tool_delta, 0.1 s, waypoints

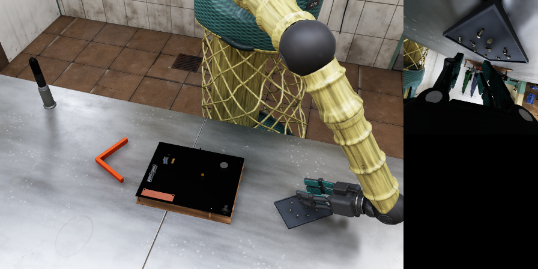R 311 949 661, -72 45 52, -58 0 -81, 42. Base. Camera 1762, 0 73 69, 100 0 0

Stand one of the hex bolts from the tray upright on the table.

R500500500497496498500 B500500500
